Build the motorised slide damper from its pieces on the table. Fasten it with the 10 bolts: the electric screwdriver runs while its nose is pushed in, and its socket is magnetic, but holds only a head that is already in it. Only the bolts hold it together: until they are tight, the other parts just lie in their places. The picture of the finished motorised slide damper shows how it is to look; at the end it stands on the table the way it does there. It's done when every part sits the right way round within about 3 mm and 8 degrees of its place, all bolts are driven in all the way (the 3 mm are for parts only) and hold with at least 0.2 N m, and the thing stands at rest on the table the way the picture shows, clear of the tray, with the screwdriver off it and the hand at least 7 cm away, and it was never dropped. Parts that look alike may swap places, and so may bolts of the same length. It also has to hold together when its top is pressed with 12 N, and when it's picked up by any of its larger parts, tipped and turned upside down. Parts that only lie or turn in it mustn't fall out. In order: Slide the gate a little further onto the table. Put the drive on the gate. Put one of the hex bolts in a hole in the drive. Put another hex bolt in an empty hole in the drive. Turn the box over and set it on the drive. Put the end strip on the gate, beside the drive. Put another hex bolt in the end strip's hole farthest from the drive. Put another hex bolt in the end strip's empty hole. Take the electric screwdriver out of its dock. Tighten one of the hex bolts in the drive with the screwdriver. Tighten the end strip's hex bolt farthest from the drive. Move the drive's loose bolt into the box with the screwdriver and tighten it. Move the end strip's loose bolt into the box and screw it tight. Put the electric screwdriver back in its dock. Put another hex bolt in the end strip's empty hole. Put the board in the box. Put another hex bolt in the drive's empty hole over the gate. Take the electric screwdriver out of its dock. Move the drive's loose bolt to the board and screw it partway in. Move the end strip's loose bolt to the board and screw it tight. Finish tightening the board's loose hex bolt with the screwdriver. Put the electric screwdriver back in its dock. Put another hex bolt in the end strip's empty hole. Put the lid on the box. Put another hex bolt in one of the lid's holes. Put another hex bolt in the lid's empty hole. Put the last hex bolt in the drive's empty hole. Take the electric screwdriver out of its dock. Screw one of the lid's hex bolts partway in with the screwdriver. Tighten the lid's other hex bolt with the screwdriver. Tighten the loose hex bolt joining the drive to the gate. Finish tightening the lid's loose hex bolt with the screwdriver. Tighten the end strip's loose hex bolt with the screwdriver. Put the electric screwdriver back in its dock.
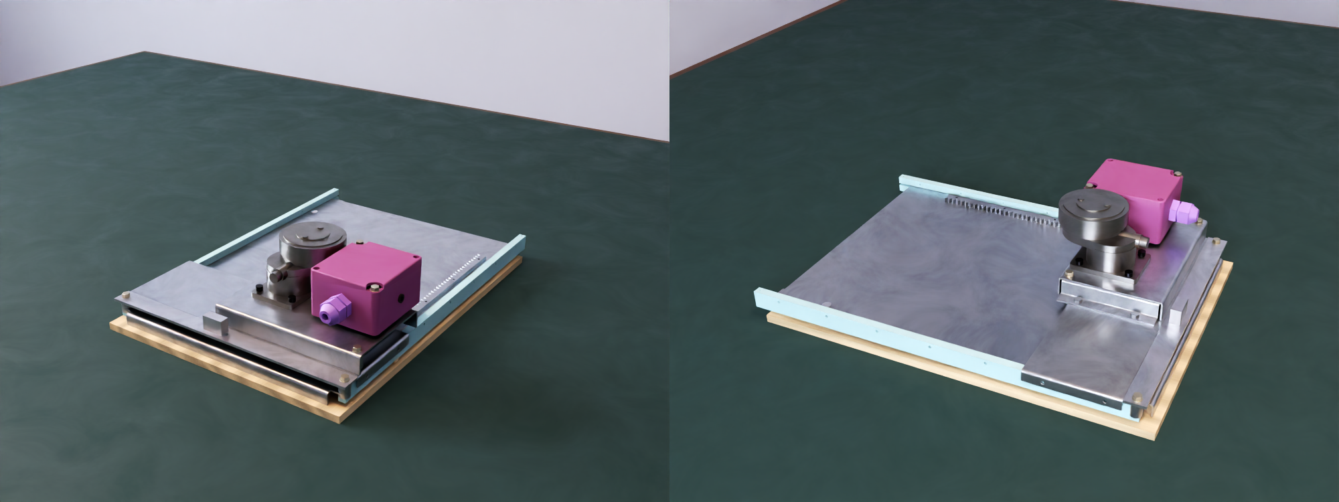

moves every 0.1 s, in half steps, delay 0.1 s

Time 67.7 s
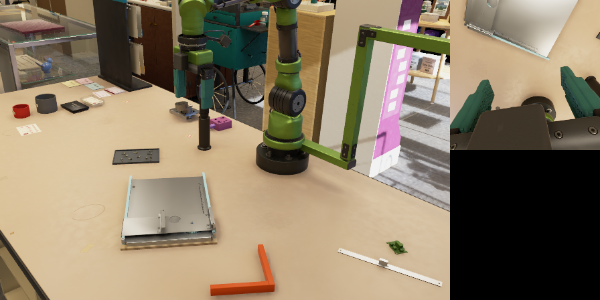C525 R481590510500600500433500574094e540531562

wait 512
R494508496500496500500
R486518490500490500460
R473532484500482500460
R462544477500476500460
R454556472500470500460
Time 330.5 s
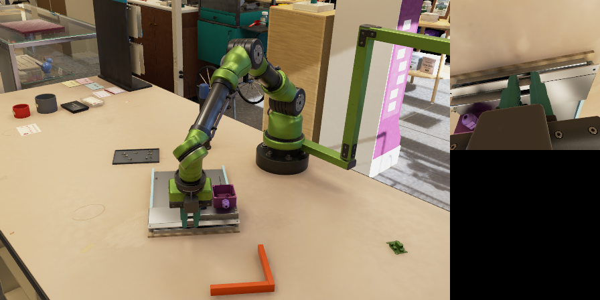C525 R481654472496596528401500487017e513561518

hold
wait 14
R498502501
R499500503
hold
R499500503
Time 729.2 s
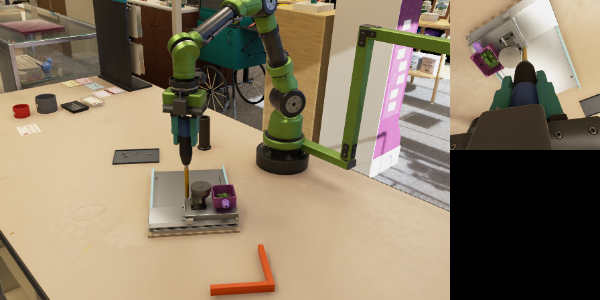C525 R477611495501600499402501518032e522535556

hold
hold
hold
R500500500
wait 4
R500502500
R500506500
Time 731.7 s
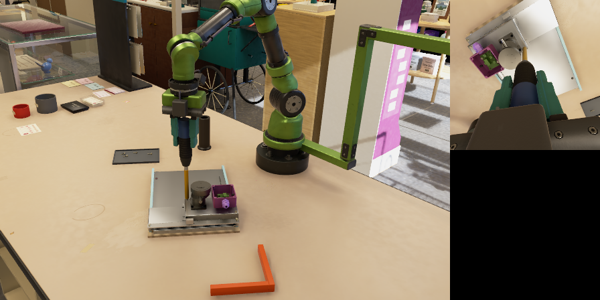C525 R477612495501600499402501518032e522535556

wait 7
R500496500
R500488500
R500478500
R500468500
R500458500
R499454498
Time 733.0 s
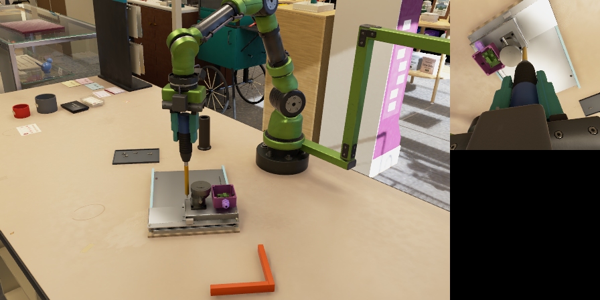C525 R477608495501600499402501518032e523535556

R499470498
R500490500
hold
hold
hold
hold
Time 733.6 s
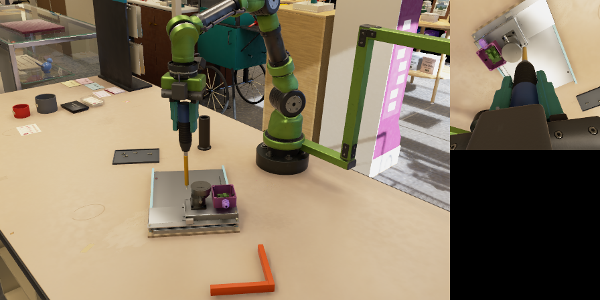C525 R477602495501600499402501518032e524535556

hold
hold
hold
hold
hold
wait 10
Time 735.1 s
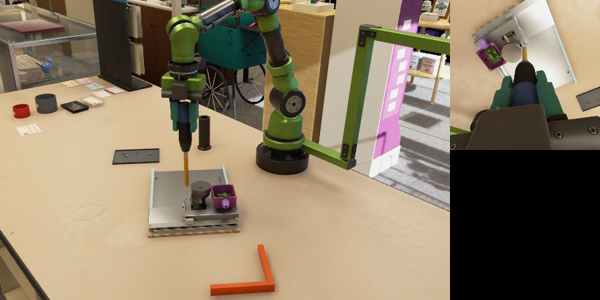C525 R477602495501600499402501518032e524535556

hold
hold
hold
hold
hold
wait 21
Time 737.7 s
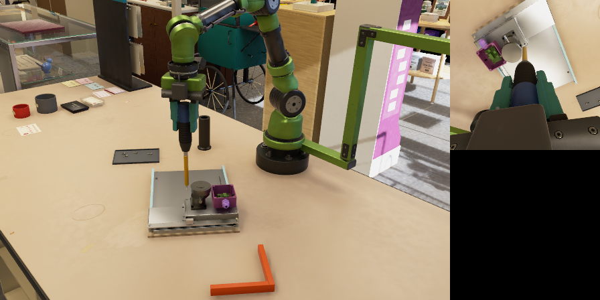C525 R477602495501600499402501518032e524535556

hold
hold
hold
hold
hold
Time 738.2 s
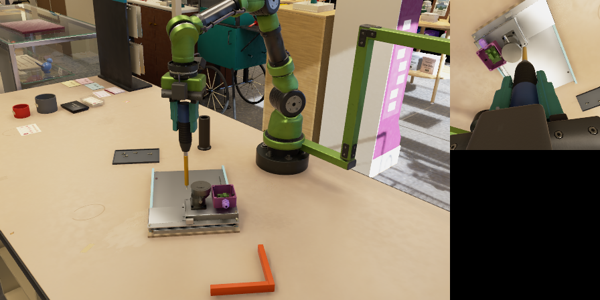C525 R477602495501600499402501518032e524535556

hold
hold
hold
hold
hold
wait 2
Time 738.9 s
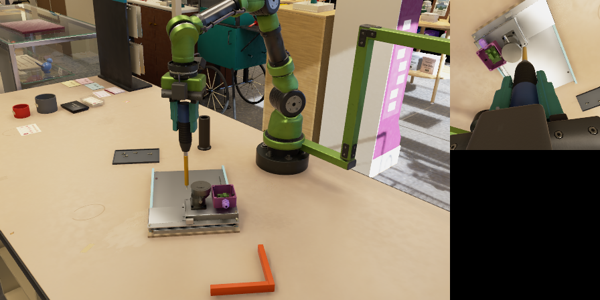C525 R477602495501600499402501518032e524535556

hold
hold
hold
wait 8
R502490499
R504478501500502500500
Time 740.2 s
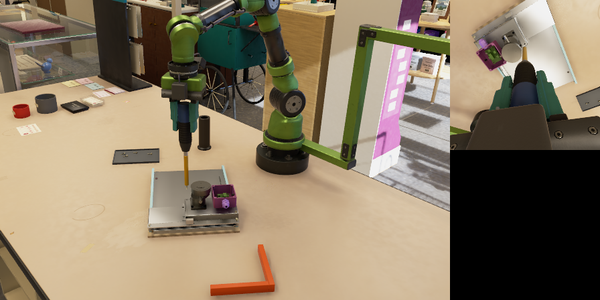C525 R477602495501600499402501518032e524535556

R518462502500504500500
R536452506500506500500
R564458507500508500500
R586476510502512499500
R593504512503512501500
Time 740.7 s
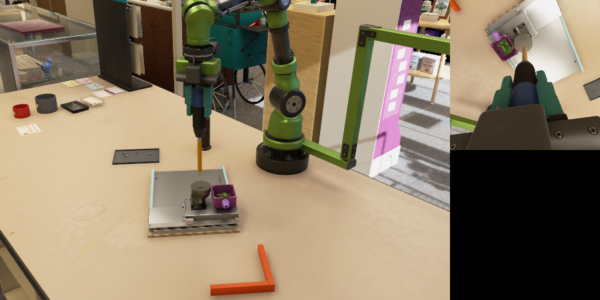C525 R488592496500600499403501524032e532532559

R587530512502510499500
R558552507500508500500
R522564503
R504552501
R500530500
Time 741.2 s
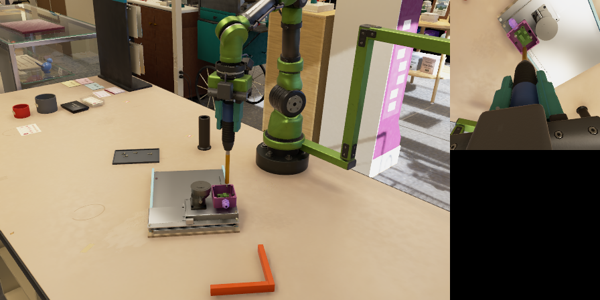C525 R504604499500600499405500531032e545530564

R500510500
R500502500
hold
hold
hold
hold
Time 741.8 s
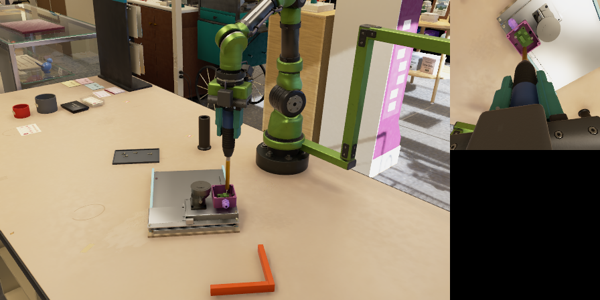C525 R504607499500600499405500531032e544530563

hold
hold
hold
hold
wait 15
R500500500
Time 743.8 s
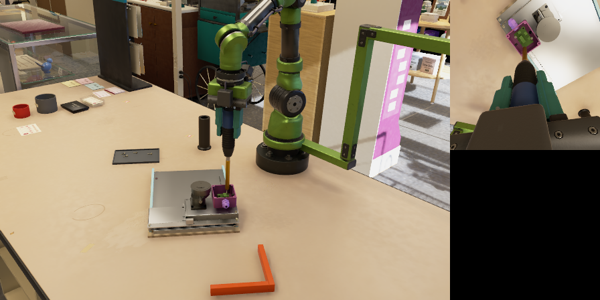C525 R504607499500600499405500531032e544530563

R502502499
R502502499
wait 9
R500500500
R500502500
R500504500
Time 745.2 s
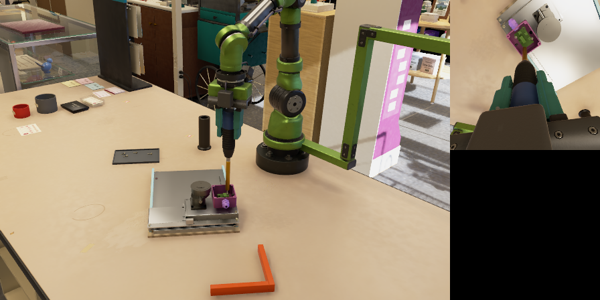C525 R504608498500600499405500531032e543530563

hold
R500500500
R500500500
R500502500
hold
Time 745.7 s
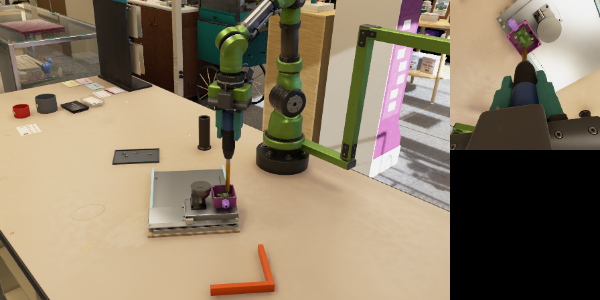C525 R504609498500600499405500531032e543530563

R502502499
R502502499
R500502500
R498502501
R500502500
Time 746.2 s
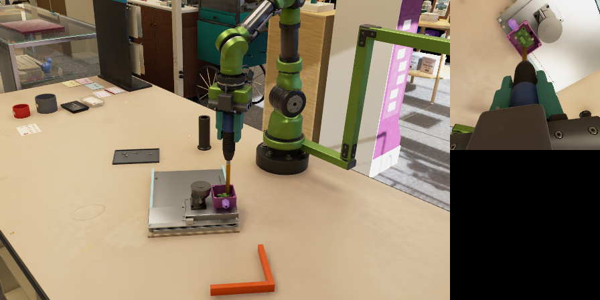C525 R504610498500600499405500531032e543530563

R500502500
hold
hold
hold
hold
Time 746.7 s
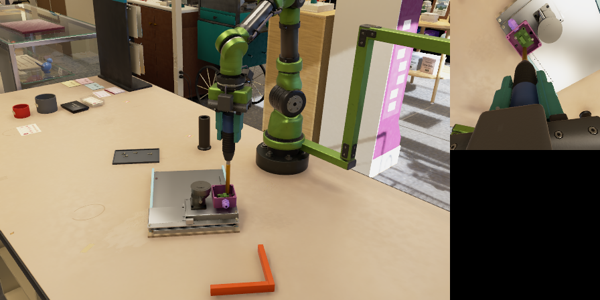C525 R504610498500600500405500531032e543530563

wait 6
R501504502
hold
R500504500
R500506500
hold
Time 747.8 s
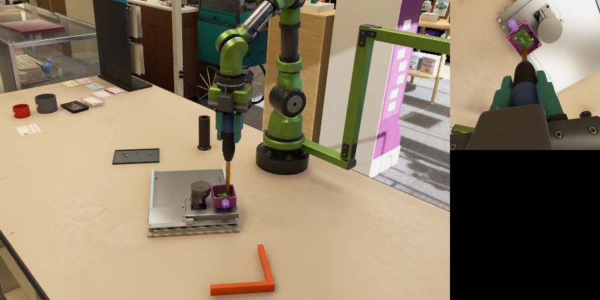C525 R504610498500600499405500531032e543530563

R500506500
hold
hold
R500506500
hold
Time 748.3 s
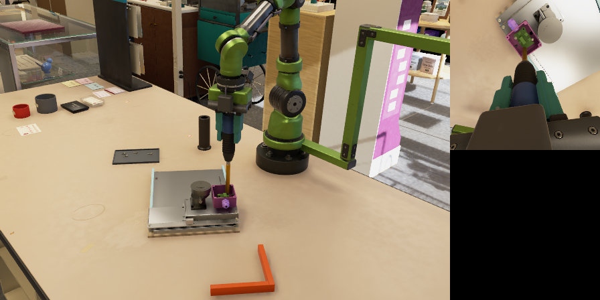C525 R504610498500600499405500531032e543530563

hold
R498506501
hold
hold
hold
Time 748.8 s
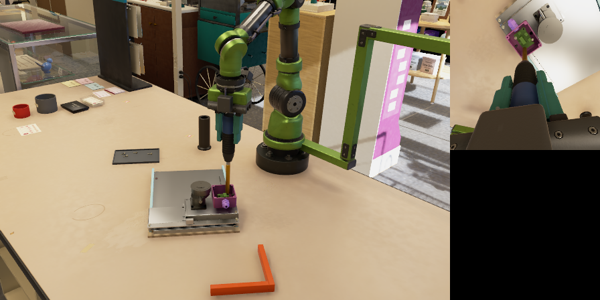C525 R504611498500600499405500531032e542530562

hold
hold
hold
hold
hold
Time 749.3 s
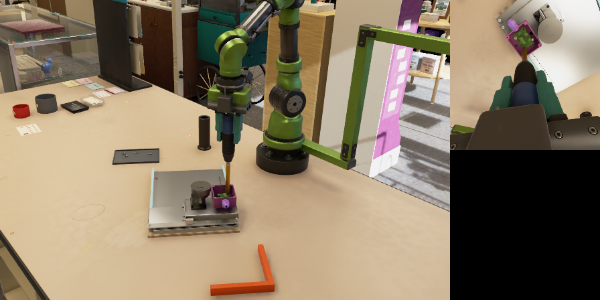C525 R504611498500600499405500531032e542530562

hold
hold
hold
hold
hold
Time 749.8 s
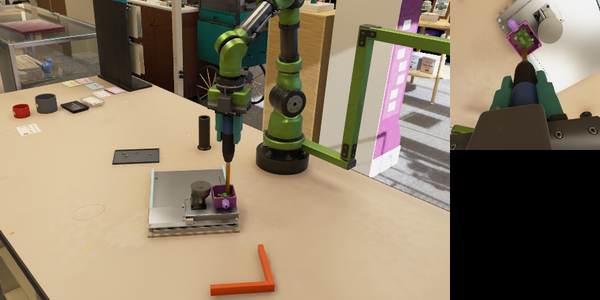C525 R504611498500600499405500531032e542530562

hold
hold
hold
R500498500
R500492500
R498488501
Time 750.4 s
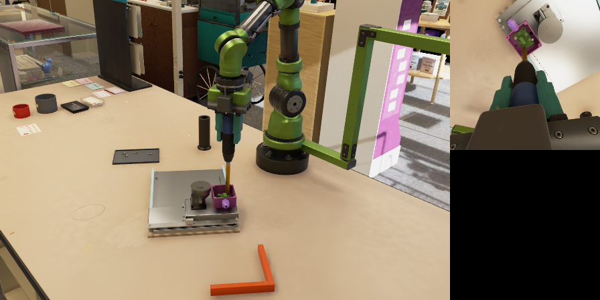C525 R504610498500600499405500531032e542530562

R498476501
R500460500
R500450500
R500452500
R502462499
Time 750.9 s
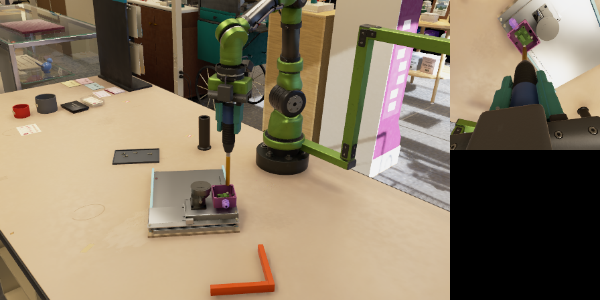C525 R504603499500600499405500531032e545530564

R500480500
R500494500
hold
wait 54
R501498496500502500500
R504498486500504500500
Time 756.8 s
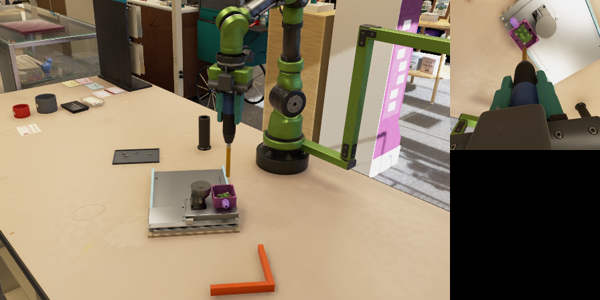C525 R504598499500600499405500531032e546530564

R509498471500510500500
R513500451500518500500
R517506433500522500500
R518514419499526498500
R517522428499526498500
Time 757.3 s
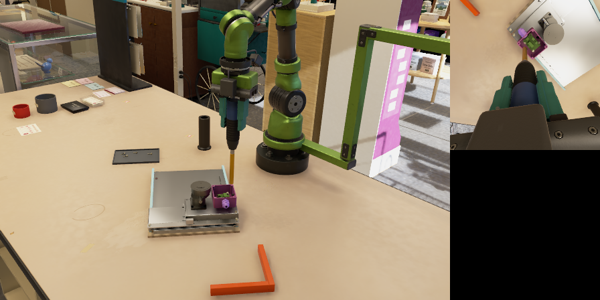C525 R507598488500600500409500542032e538531559

R513530457498518501500
R507526483
R501512496500502500500
hold
hold
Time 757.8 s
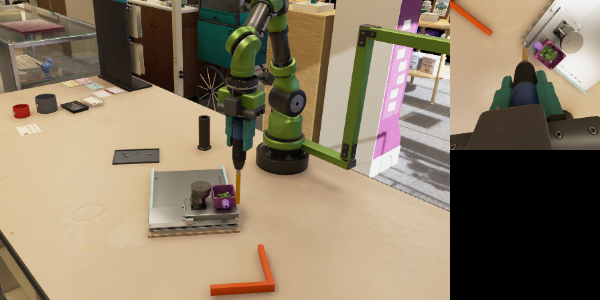C525 R510605477500600500416500554032e531534551

hold
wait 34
R500502500
R500514500
R500526500500502500500
R502532499
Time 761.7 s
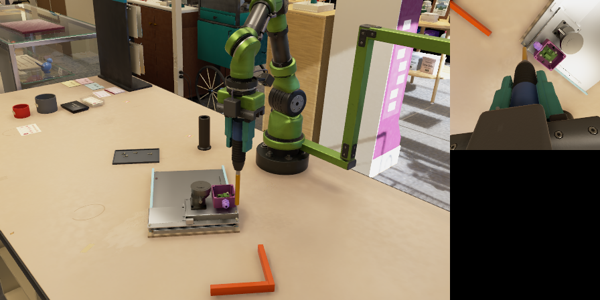C525 R510606478500600500416500554032e530534551

R502532499
R500526500
R499518498e487504498
R499510498
R500504500
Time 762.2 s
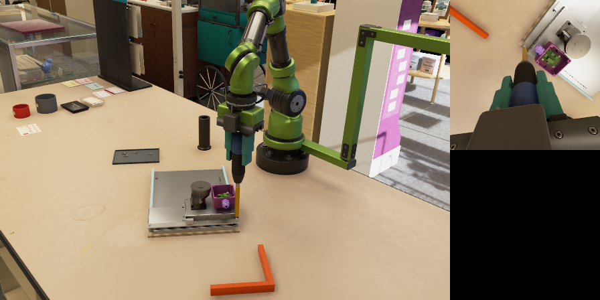C525 R510614477500600500417500555032e528535550

hold
R500500500
hold
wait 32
R500502500
R500506500
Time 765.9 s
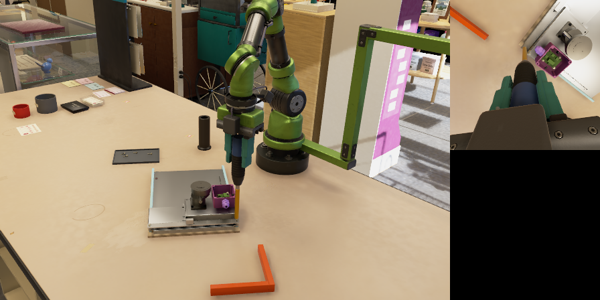C525 R510615477500600500417500555032e527535550

R500508500
hold
hold
hold
hold
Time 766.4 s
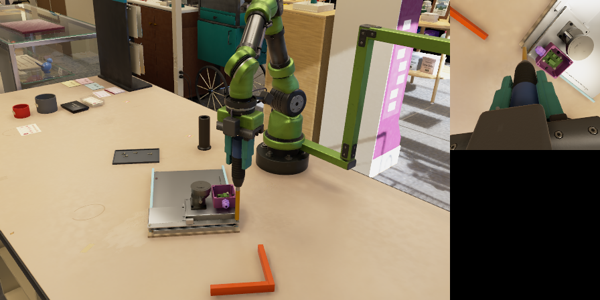C525 R510616477500600500417500555032e527535549

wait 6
R500502500500500500500
hold
hold
hold
hold
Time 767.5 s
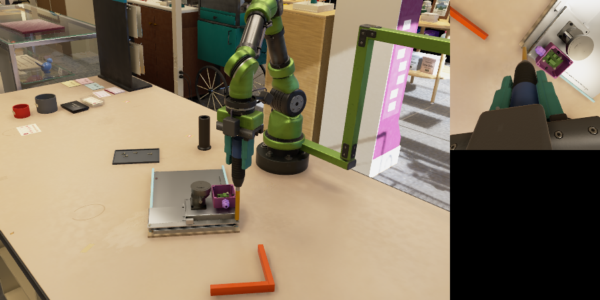C525 R510616477501600500417500555032e527535549

hold
hold
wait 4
R500500500
R500494500
R498482501
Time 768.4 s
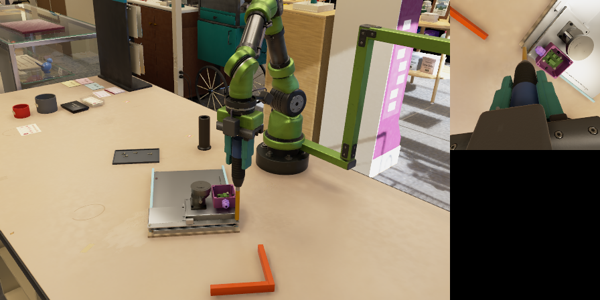C525 R510616477501600500417500555032e527535549

R497472499
R499462498
R501452497
R501458497
hold
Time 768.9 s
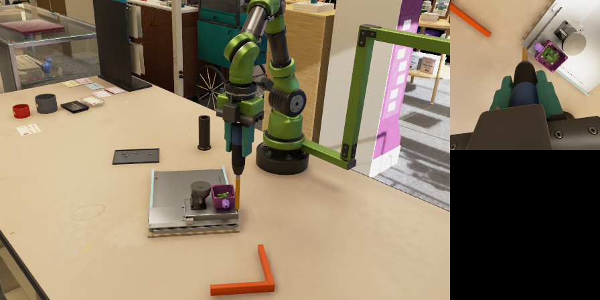C525 R509607477500600500417500555032e529535551

R500496500
hold
hold
hold
hold
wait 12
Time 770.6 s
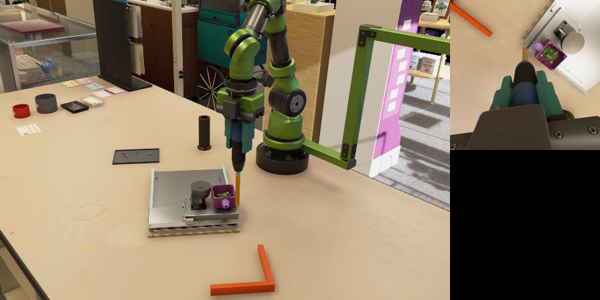C525 R510606477500600500417500555032e529534551

hold
hold
hold
hold
hold
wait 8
